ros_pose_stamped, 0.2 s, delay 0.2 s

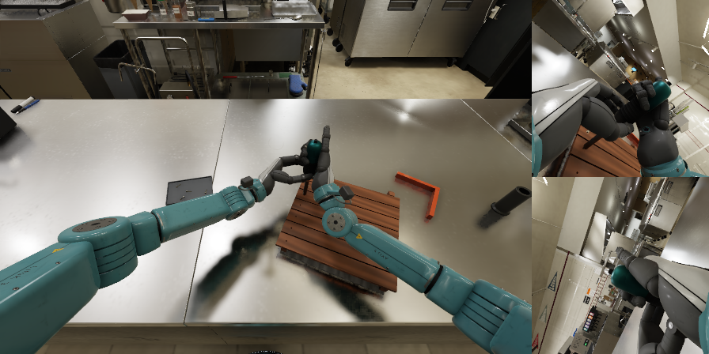R 598 -76 227, 47 78 40, 87 -50 -3, 0, tips 66 96 78, 20 30 82, 5 25 66. L 570 -115 150, -9 -99 7, -100 9 0, 27, tips 16 -26 124, 22 -69 125, 4 -67 125. Base. Head 0 48. Camera 151 0 591, 67 0 -74, 0 -100 0
right_pose: {position: {x: 0.5976, y: -0.0759, z: 0.2269}, orientation: {x: -0.479, y: -0.260, z: -0.721, w: 0.427}}
right_gripper: {position: 0.0000}
right_thumb: {thumb_x: 0.0659, thumb_y: 0.0964, thumb_z: 0.0778}
right_index: {index_x: 0.0198, index_y: 0.0296, index_z: 0.0821}
right_middle: {middle_x: 0.0048, middle_y: 0.0252, middle_z: 0.0663}
left_pose: {position: {x: 0.5703, y: -0.1151, z: 0.1504}, orientation: {x: 0.461, y: -0.501, z: 0.494, w: 0.541}}
left_gripper: {position: 0.0270}
left_thumb: {thumb_x: 0.0157, thumb_y: -0.0261, thumb_z: 0.1239}
left_index: {index_x: 0.0224, index_y: -0.0690, index_z: 0.1255}
left_middle: {middle_x: 0.0036, middle_y: -0.0673, middle_z: 0.1247}
base: {forward: 0.0000, left: 0.0000, turn_left: 0.000}
head: {pan: -0.001, tilt: 0.839}

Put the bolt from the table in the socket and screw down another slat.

right_pose: {position: {x: 0.5975, y: -0.0759, z: 0.2239}, orientation: {x: -0.479, y: -0.261, z: -0.721, w: 0.428}}
right_thumb: {thumb_x: 0.0646, thumb_y: 0.0960, thumb_z: 0.0795}
right_index: {index_x: 0.0207, index_y: 0.0296, index_z: 0.0701}
right_middle: {middle_x: 0.0055, middle_y: 0.0291, middle_z: 0.0601}
left_pose: {position: {x: 0.5704, y: -0.1151, z: 0.1486}, orientation: {x: 0.461, y: -0.502, z: 0.494, w: 0.540}}
left_gripper: {position: 0.0123}
left_thumb: {thumb_x: 0.0191, thumb_y: -0.0611, thumb_z: 0.1092}
left_index: {index_x: 0.0201, index_y: -0.0427, index_z: 0.1155}
left_middle: {middle_x: 0.0046, middle_y: -0.0549, middle_z: 0.1200}
base: {forward: 0.0000, left: 0.0002, turn_left: 0.000}
